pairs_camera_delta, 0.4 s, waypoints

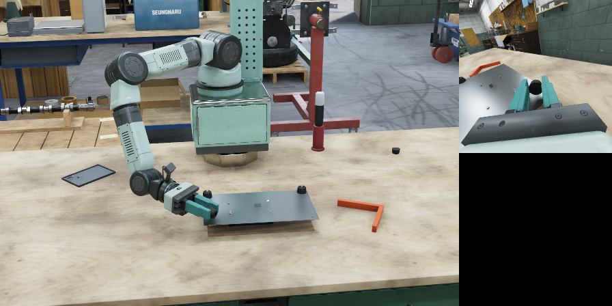R -52 154 1665, 82 32 -47, -56 32 -76, 27. Camera 838, -2 -93 -38

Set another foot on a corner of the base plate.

position x=+0 y=+3 z=+2 rotation rx=+0.1 ry=+0.0 rz=+0.1 grip=-4
